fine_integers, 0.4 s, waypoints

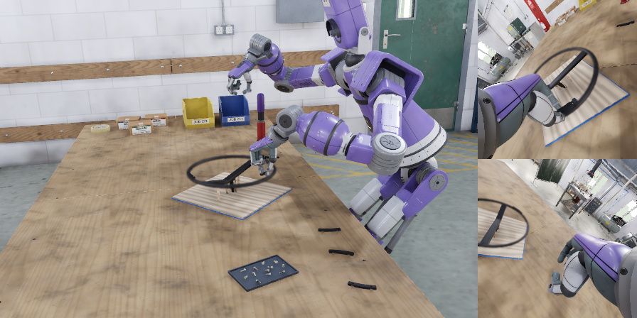R 494 -227 282, 1 0 -100, 96 29 1, 13, tips 18 27 107, 18 67 108, 6 44 74, -10 40 66. L 484 221 115, 3 2 -100, -69 73 -1, 1, tips 15 -34 125, 16 -55 126, 7 -44 67, -10 -42 59. Base. Camera 745 1621 646, -12 -94 -32, -99 14 -4
49385,-22740,28217,18738,25143,118,1272,1782,2750,10655,1780,6656,10777,605,4387,7413,-1003,4016,6590,48427,22092,11519,-11476,28825,102,57,1498,-3405,12473,1606,-5536,12606,651,-4388,6725,-961,-4162,5947,0,0,0

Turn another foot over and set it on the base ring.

49393,-22745,28196,18738,25143,112,1276,1776,2682,10705,1794,6607,10774,577,4397,7342,-1002,4015,6599,48481,21975,10623,-11616,29098,-190,0,1585,-3986,12296,1706,-4902,12410,647,-4382,6743,-959,-4165,5939,1,1,0
